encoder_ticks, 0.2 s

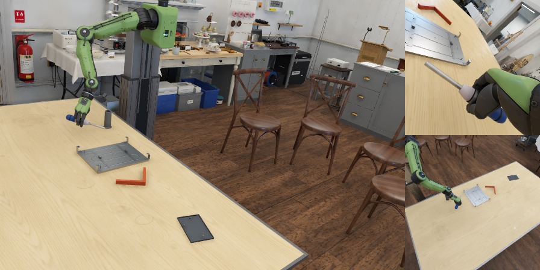R joints -48 65 85 -33 95, 213 -620 836, -11 -15 -98, 69 -72 3, 6, tips 15 37 123, 23 59 124, 6 56 122, -10 43 56. Torso joints 827. Base. Camera 1862 -1502 1657, -60 69 -40, 70 70 15
1499,2785,3018,1670,3124,6,15,37,123,23,59,124,6,56,122,-10,43,56,827,0,0,2048

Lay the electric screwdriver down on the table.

1490,2777,3022,1648,3169,0,15,56,116,22,51,122,5,44,115,-10,43,56,827,0,0,2048
